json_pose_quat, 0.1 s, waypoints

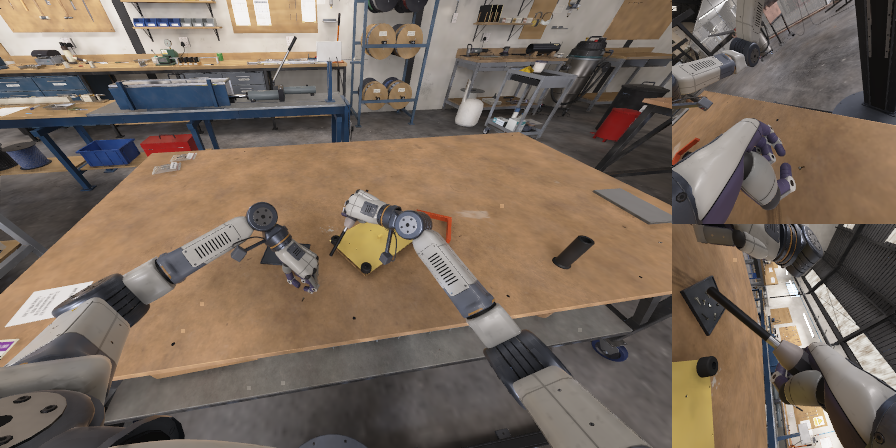R 679 88 149, 74 39 -56, -13 89 44, 0, tips 35 64 102, 20 38 68, 5 37 68, -9 32 64, -22 31 62. L 441 173 47, -9 -4 -99, 25 97 -6, 3, tips 18 -34 107, 19 -61 108, 6 -43 74, -10 -40 66, -22 -39 59. Base. Head 12 42. Camera 132 17 582, 73 15 -67, 20 -98 0
{"right": {"position": [0.679, 0.088, 0.149], "rotation": [0.407, 0.037, 0.882, 0.235], "gripper": 0.000, "thumb": [0.035, 0.064, 0.102], "index": [0.020, 0.038, 0.068], "middle": [0.005, 0.037, 0.068], "ring": [-0.009, 0.032, 0.064], "little": [-0.022, 0.031, 0.062]}, "left": {"position": [0.441, 0.173, 0.047], "rotation": [0.044, -0.126, -0.991, 0.026], "gripper": 0.003, "thumb": [0.018, -0.034, 0.107], "index": [0.019, -0.061, 0.108], "middle": [0.006, -0.043, 0.074], "ring": [-0.010, -0.040, 0.066], "little": [-0.022, -0.039, 0.059]}, "base": [0.000, 0.000, 0.000], "head": [0.206, 0.731]}

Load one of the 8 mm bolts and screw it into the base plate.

{"right": {"rotation": [0.408, 0.038, 0.881, 0.239], "thumb": [0.034, 0.067, 0.101], "index": [0.021, 0.047, 0.057], "middle": [0.006, 0.045, 0.057], "ring": [-0.009, 0.043, 0.052], "little": [-0.021, 0.039, 0.047]}, "left": {"position": [0.436, 0.172, 0.037], "rotation": [0.044, -0.125, -0.991, 0.025], "gripper": 0.002, "thumb": [0.018, -0.034, 0.106], "index": [0.019, -0.060, 0.108], "ring": [-0.010, -0.041, 0.066], "little": [-0.021, -0.039, 0.059]}, "head": [0.192, 0.731]}
